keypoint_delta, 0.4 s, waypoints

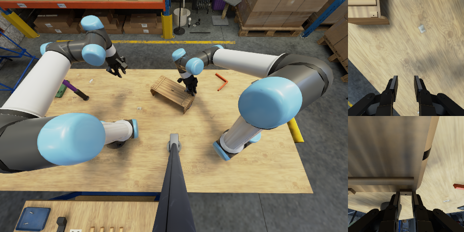R 140 699 468, 41 87 -27, 54 0 84, 21. L -337 580 533, 1 100 1, -55 1 -84, 30. Camera 839, 0 93 38, 100 0 0

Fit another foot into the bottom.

R500502500511501518488501483 L500500500
